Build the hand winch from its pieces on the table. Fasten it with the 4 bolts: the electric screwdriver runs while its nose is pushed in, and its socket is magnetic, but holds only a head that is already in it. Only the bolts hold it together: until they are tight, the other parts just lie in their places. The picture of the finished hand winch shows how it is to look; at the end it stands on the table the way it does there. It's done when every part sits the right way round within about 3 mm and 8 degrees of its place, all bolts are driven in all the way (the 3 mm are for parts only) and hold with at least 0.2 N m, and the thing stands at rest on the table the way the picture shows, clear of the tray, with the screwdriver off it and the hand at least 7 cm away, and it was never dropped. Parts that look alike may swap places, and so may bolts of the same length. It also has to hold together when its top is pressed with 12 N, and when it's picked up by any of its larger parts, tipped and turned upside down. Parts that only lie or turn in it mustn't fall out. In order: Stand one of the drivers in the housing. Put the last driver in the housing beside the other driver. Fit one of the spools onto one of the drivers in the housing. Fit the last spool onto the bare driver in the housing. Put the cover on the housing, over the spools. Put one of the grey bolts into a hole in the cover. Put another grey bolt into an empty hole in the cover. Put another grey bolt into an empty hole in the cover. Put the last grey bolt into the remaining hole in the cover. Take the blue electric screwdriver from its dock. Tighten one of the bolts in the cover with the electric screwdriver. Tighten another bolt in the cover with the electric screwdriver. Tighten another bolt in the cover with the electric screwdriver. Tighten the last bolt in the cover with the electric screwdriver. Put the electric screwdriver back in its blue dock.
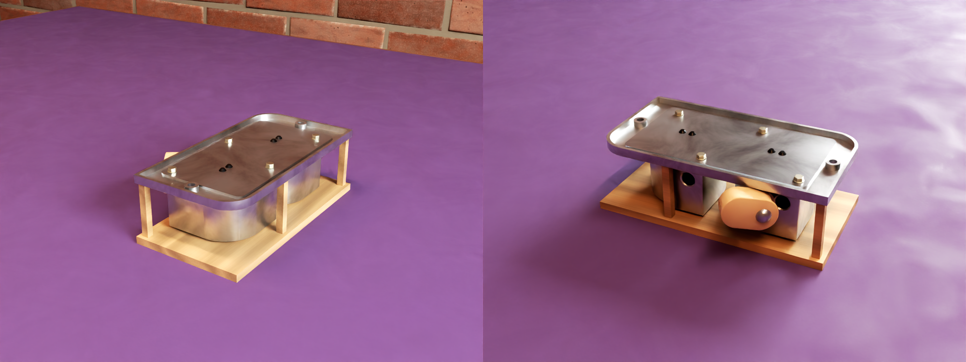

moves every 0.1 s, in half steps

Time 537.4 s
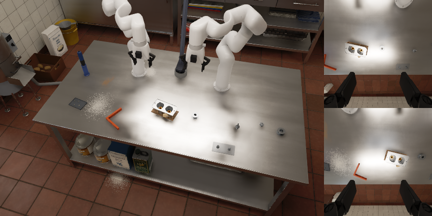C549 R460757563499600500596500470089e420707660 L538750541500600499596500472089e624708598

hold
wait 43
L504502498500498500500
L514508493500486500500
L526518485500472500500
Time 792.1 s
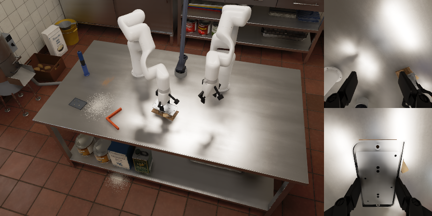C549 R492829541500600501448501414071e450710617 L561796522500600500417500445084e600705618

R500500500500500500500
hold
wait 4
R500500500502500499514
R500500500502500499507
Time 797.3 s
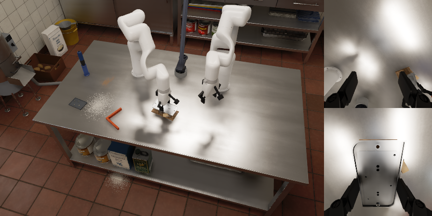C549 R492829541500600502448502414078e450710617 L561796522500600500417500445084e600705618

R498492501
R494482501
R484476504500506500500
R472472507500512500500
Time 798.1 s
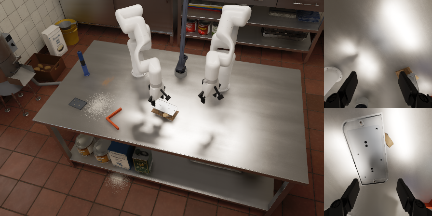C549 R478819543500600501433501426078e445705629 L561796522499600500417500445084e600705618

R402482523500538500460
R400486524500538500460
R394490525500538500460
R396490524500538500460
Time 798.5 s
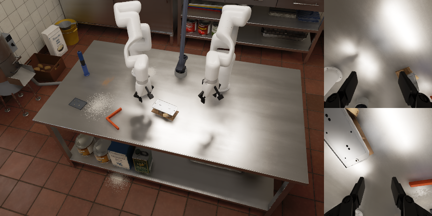C549 R456816549501600501415501448053e442703640 L561796522499600500417500445084e600705618

R397490523501538502460
R397492523503538501467
R397498523500538500500
R397500523500538500500
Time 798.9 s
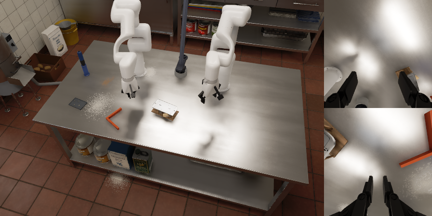C549 R436814553501600501404501471021e441703647 L561796522499600500417500445084e600705618

R399504522501538502500
R394504521501540502500
R398504521501538502500
R396502520498538501500
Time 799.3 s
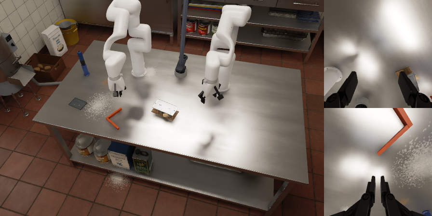C549 R411815558501600501400501503011e439703647 L561796522499600500417500445084e600705618

R397504519498538501500
R399510522501538502500
R398510521501538502500
R400512520500538500500
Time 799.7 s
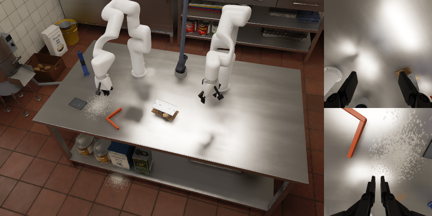C549 R389816563501600500405501531011e436703642 L561795522499600500417500445084e600705618

R395514523500540500500
R396514524500538500500
R396516524499538503500
R400520524499538503500
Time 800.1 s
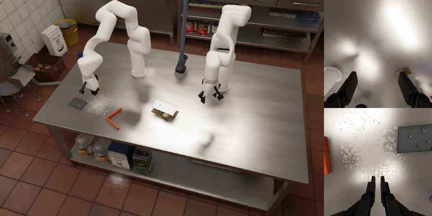C549 R366820568501600500418501557011e430705633 L561795522500600500417500445084e600705618

R404526520500536500500
R411530519500534500500
R428534517500528500500
R439530513499522503500
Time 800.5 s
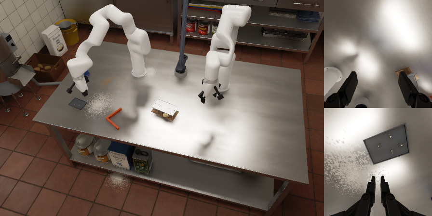C549 R348826572501600500435501576011e421710623 L561796522500600500417500445084e600705618

R459530508499516503500
R475524504498510501500
R489514501
hold
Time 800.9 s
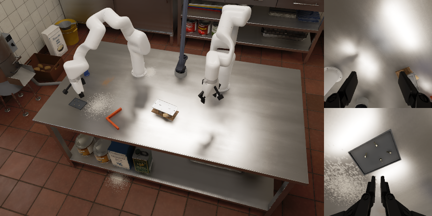C549 R341831573501600499442501581011e417713619 L561796522500600500417500445084e600705618

hold
hold
R500500500
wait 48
R498500501500498500500
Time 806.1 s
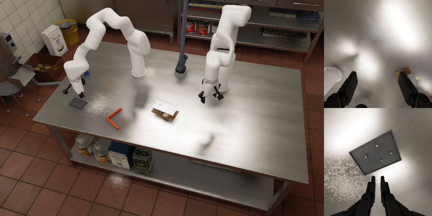C549 R341831573500600499441501581011e417712619 L561796522500600500417500445084e600705618

R495500503500488500500
R492502506500478500500
R488504508500470500500
R485504510500466500500
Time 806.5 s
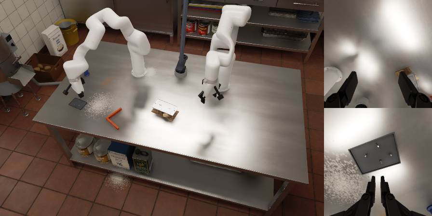C549 R340831574501600499430501572011e416713619 L561796522500600500417500445084e600705618

R485504510500464500500
R487504509501466502500
R488506508501470502500
R490504507500476500500
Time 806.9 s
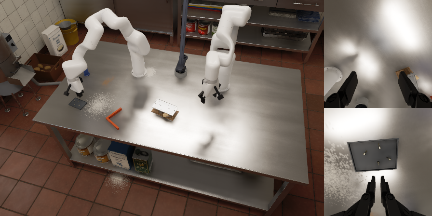C549 R337832576500600500415500552011e414714620 L561796522499600500417500445084e600705618

hold
R498500501500496500500
hold
R500500500
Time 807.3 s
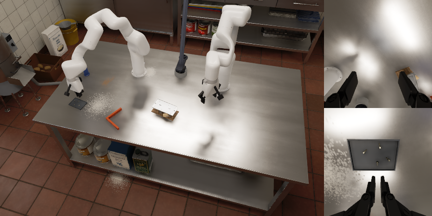C549 R336833577500600500412500547011e413714620 L561796522500600500417500445084e600705618

hold
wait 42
R496502493
R490504480
R486508469
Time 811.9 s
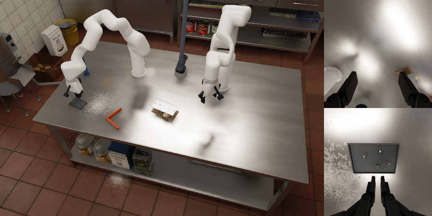C549 R335833574500600500412500547011e412715618 L561796522500600500417500445084e600705618

R484510465
R486516469
R486516473
R489516479
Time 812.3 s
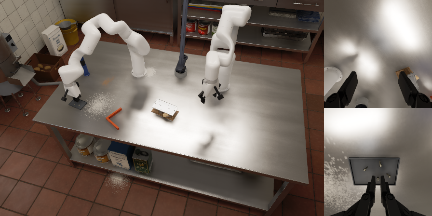C549 R332836568500600500412500547011e409719614 L561796522500600500417500445084e600705618

R494514488
R497510495
R499506498
hold
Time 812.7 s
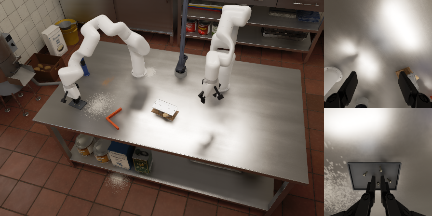C549 R331838566500600500412500547011e407720612 L561796522500600500417500445084e600705618

hold
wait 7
R498502501
R500506500
R500508500
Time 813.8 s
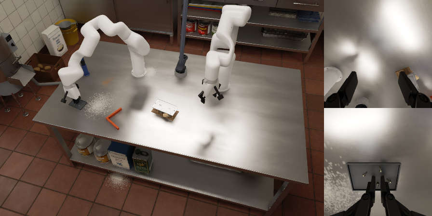C549 R331839566500600500412500547011e407721612 L561796522500600500417500445084e600705618

R502508499
R500508500
R500510500
R500508500
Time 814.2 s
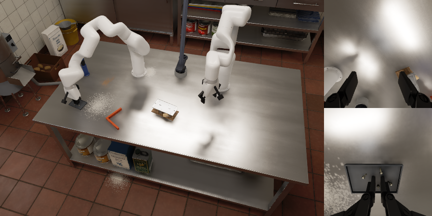C549 R331841566500600500412500547011e407721611 L561796522500600500417500445084e600705618

R500506500
R500508500
R500500500
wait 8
R500502500
hold
R500502500500500500489
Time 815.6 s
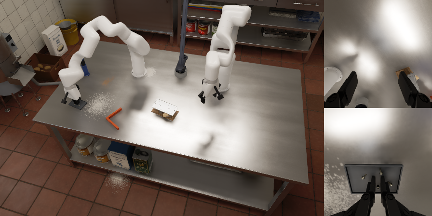C549 R331841566500600500412500547011e406721611 L561796522500600500417500445084e600705618

hold
hold
hold
hold
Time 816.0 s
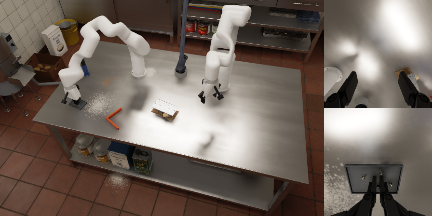C549 R331841566500600500412500547006e406721611 L561796522500600500417500445084e600705618

hold
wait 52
R500500500
R500496500
R502488499500498500500
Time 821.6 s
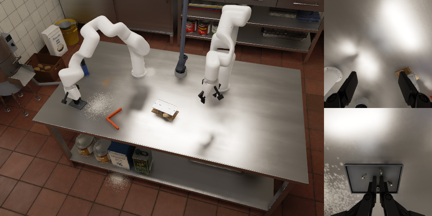C549 R331840567500600500412500547006e407721611 L561796522500600500417500445084e600705618

R508478498500494500500
R520470494499490498500
R538468494501484497500
R554464491501476497500
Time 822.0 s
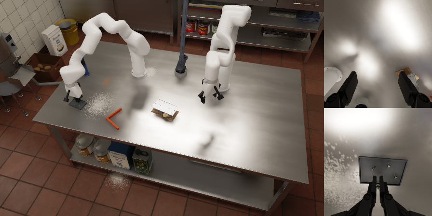C549 R337834565501600500407501538006e410718614 L561796522500600500417500445084e600705618

R572462488501468497500
R586464488502462495500
R596468487501458493500
R605474486502456490500
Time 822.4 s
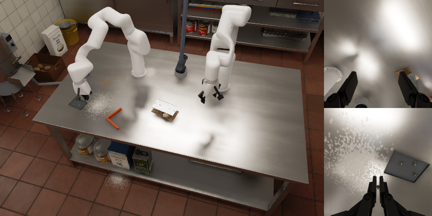C549 R356827563505600501401505510006e419711622 L561796522500600500417500445084e600705618

R604476485502456490500
R602476484503456487500
R601480486502456486500
R601484486501456484500
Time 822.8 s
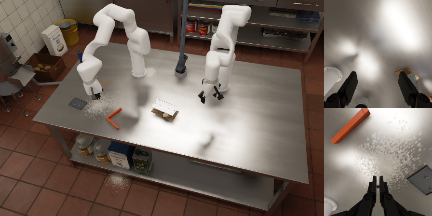C549 R379822560512599505404513477006e427707628 L561796522500600500417500445084e600705618

R603482486500456482500
R602480484501458479500
R604482485500458478500
R604484485499456476500
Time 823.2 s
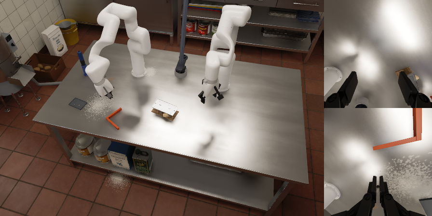C549 R401818557524597511419526447006e431705631 L561796522500600500417500445084e600705618

R602484484498458474500
R605484482496458471500
R606486479495460469500
R609490480494460467500
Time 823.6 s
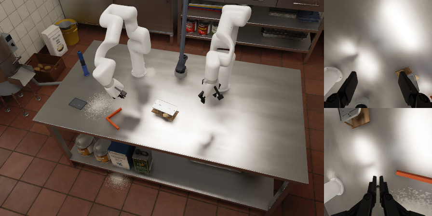C549 R423815553539590518446538425006e433706629 L561796522500600500417500445084e600705618

R608490483492460463500
R608490487492462462500
R605492486491466460500
R609494485490466458500
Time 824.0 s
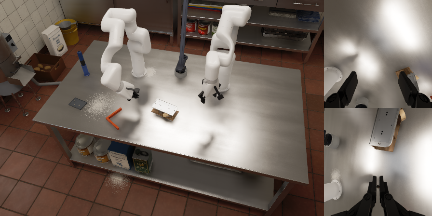C549 R447813551556578526481543412006e433707624 L561796522500600500417500445084e600705618

R604496485486468455500
R604498485485470454500
R605502482483472450500
R605504482483474450500
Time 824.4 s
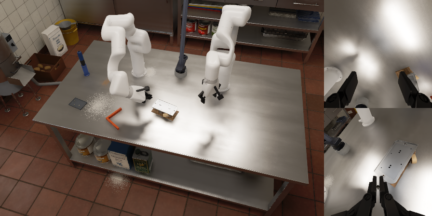C549 R470813547573559533516533407006e431712614 L561795522500600500417500445084e600705618

R601510482484478447500
R596514485484482447500
R582522485484486452500
R570524487485490458500
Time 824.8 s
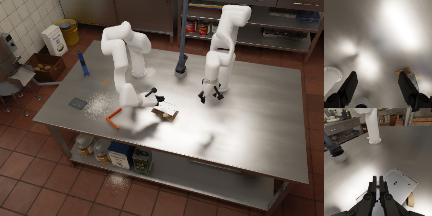C549 R489816544585535539538511408006e427721600 L561795522500600500417500445084e600705618

R552528491491494469500
R536526495494496479500
R520522494495498489500
R508520498498500496500
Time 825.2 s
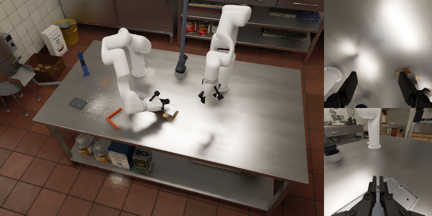C549 R497821543588524541542502409006e424730591 L561796522500600500417500445084e600705618

R502512499
hold
hold
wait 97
R500502500
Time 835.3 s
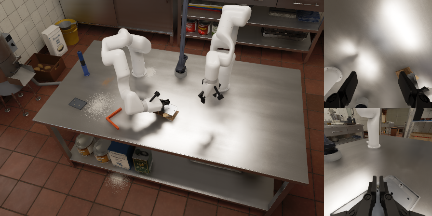C549 R496822543588524541541502409006e424731591 L561796522500600500417500445084e600705618

hold
R501504502
R501506502
R501508502
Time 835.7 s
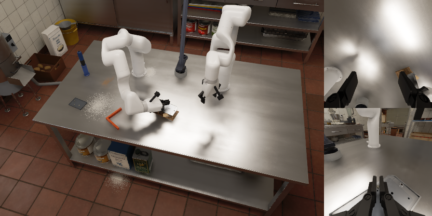C549 R497823544588524541541502409006e424731590 L561796522500600500417500445084e600705618

R501508502
R500508500
R500508500
R500506500
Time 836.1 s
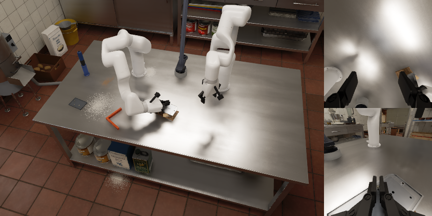C549 R497825544588524541541502409006e424732590 L561796522500600500417500445084e600705618

R500504500
R498506501
R500500500
hold
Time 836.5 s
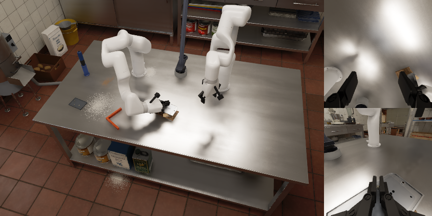C549 R497825544588524541541502409006e424733589 L561796522500600500417500445084e600705618

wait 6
R498500501
hold
R497502499
hold
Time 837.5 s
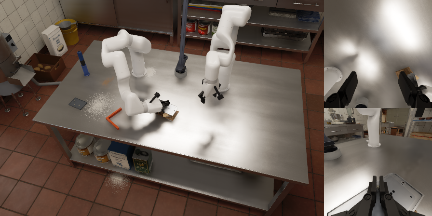C549 R496825544588524541541502409006e424732590 L561796522500600500417500445084e600705618

R500504500
hold
hold
hold
R500502500
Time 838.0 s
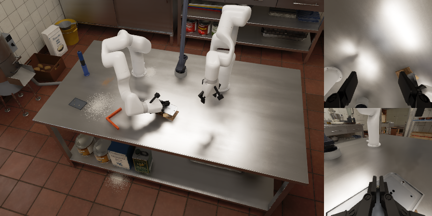C549 R496826544588524541541502409006e424733589 L561796522500600500417500445084e600705618

hold
R498502501
hold
R498502501
hold
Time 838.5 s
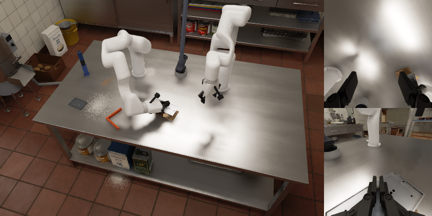C549 R496826544588524540541502409006e424733589 L561796522500600500417500445084e600705618

R499504498
hold
R500502500500500500500
hold
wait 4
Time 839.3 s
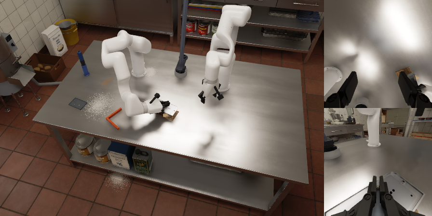C549 R497826544588524541541502409006e424733589 L561796522500600500417500445084e600705618

Re459512503
hold
R498502501
hold
hold
